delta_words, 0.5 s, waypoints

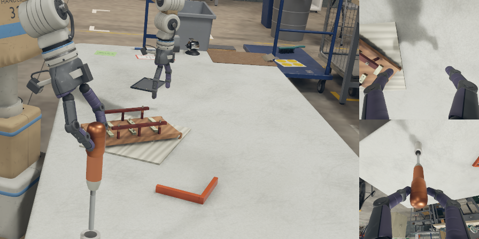R -114 430 985, 43 90 -11, 33 -4 94, 29, tips 0 -24 145, 0 21 146. L -3 641 1933, 0 100 0, 33 0 95, 114, tips 0 66 146, 0 -65 147. Base. Camera 739, 3 36 93, 100 -9 0

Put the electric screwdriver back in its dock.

R right 0 close 15t500523491i500466484 L right 0 tipaway 0t500499500i500500500 B500500500
